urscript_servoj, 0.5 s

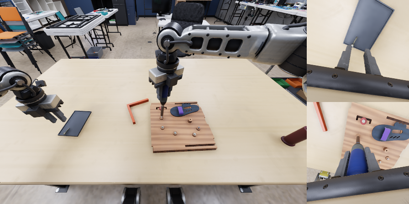R joints 97 21 -95 94 -84 87 42, 442 -42 944, 2 1 -100, 50 -86 0, 32. L joints 60 79 -68 104 -97 83 -148, 387 409 853, 0 0 -100, 13 -99 0, 29. Torso joints 374. Base. Head 0 47. Camera 120 0 1247, 68 0 -73, 0 -100 0
servoj([1.6978, 0.3747, -1.6499, 1.6398, -1.4650, 1.5194, 0.7347]) # right
rq_move(182) # right
servoj([1.0400, 1.3794, -1.1880, 1.8220, -1.7015, 1.4565, -2.5749]) # left
rq_move(187) # left
set_torso([0.374])
set_base([0.000, 0.000, 0.0000])
set_head([-0.0003, 0.8188])

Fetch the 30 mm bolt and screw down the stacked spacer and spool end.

servoj([1.6969, 0.3751, -1.6499, 1.6424, -1.4662, 1.5184, 0.7370]) # right
rq_move(205) # right
servoj([0.9660, 1.3936, -1.2284, 1.8042, -1.7307, 1.3458, -2.8762]) # left
rq_move(219) # left
set_base([0.000, 0.000, 0.0001])
